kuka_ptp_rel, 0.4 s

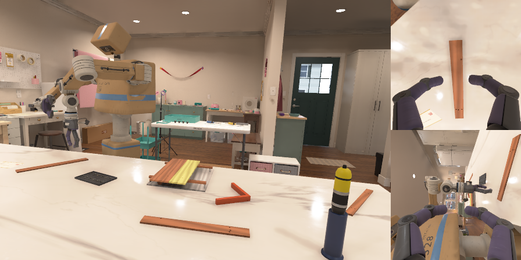R joints 67 65 -102 105 8 50 -119, 344 -148 266, 0 100 0, -1 0 -100, 30, tips 0 -23 130, 0 23 130. L joints 93 5 -114 101 -66 -2 96, 325 96 79, -1 0 -100, -1 100 0, 44, tips 0 31 129, 0 -30 130. Torso joints 513. Base. Camera 740 1362 378, -71 -68 -16, -70 72 4

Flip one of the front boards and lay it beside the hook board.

R: PTP_REL {A1 0.01, A2 0.07, A3 -0.03, A4 0.13, A5 -0.01, A6 -0.05, A7 -0.06}
R: GRIP(30.4)
L: PTP_REL {A1 -6.23, A2 -4.46, A3 -5.29, A4 -24.97, A5 5.75, A6 5.38, A7 -17.65}
L: GRIP(44.8)
